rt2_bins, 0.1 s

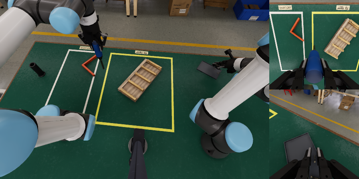R 579 -488 50, 56 38 -74, 55 -83 -1, 14. L 409 251 309, 1 0 -100, 0 -100 0, 35. Camera -96 7 845, 47 5 -88, 11 -99 0

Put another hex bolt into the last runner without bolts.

0 125 126 125 128 128 127 213 128 128 128 128 128 128 196
